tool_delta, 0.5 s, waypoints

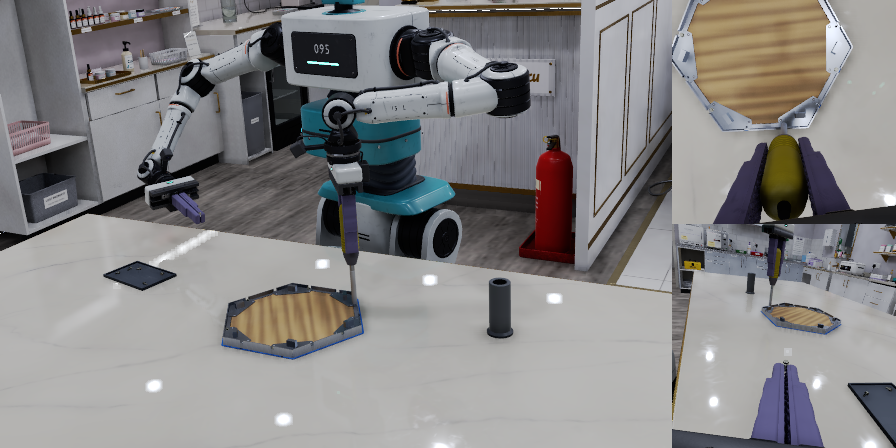R -380 639 1912, 57 23 -79, -81 0 -58, 2. L -15 580 1513, 0 100 -1, -14 1 99, 34. Base. Camera 721, -2 34 94, 100 7 0

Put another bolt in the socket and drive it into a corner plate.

R500500500500500500498 L500500500499501500490 B500500500
